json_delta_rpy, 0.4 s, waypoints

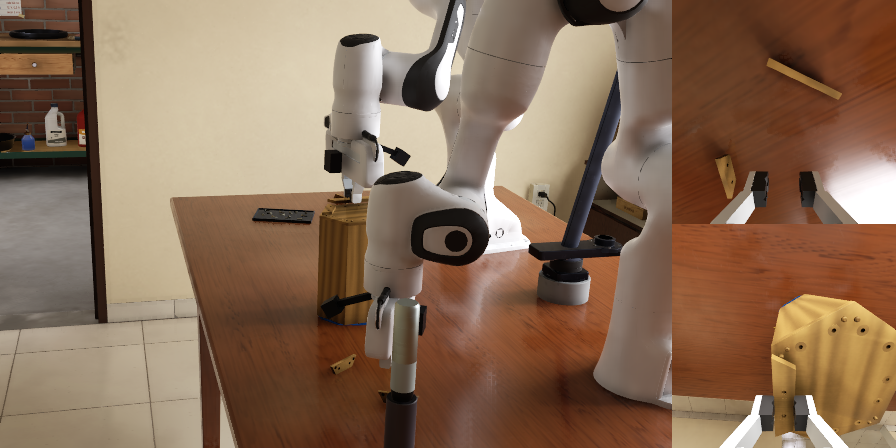R 432 -42 217, 0 0 -100, -11 99 0, 16. L 458 282 48, 0 0 -100, -49 -87 0, 26. Camera 859 1436 626, -25 -92 -29, -97 25 3

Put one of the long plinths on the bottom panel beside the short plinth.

{"right": {"position": {"x": -0.1, "y": 2.7, "z": -6.2}, "rotation": {"roll": 0.1, "pitch": -0.1, "yaw": 0.0}, "grip": 0.00}}
